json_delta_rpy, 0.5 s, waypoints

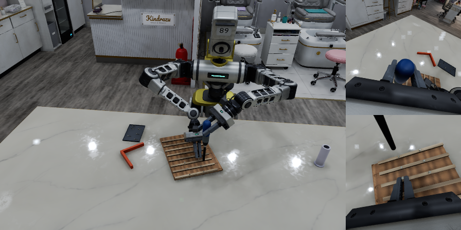R 526 -70 43, 57 21 -79, 34 -94 0, 6. L 600 -56 259, 42 -74 -53, -87 -49 0, 34. Base. Camera 1492 -57 940, -82 -12 -57, -15 99 0

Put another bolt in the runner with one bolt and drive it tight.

{"right": {"position": {"x": -0.5, "y": -2.3, "z": -4.7}, "rotation": {"roll": 0.3, "pitch": -0.2, "yaw": -0.7}, "grip": 0.00}, "left": {"position": {"x": -0.3, "y": 0.2, "z": 0.8}, "rotation": {"roll": 0.0, "pitch": 0.0, "yaw": 0.5}, "grip": 0.00}, "base": {"forward": 0.2, "left": 0.0, "turn_left": 0.0}}
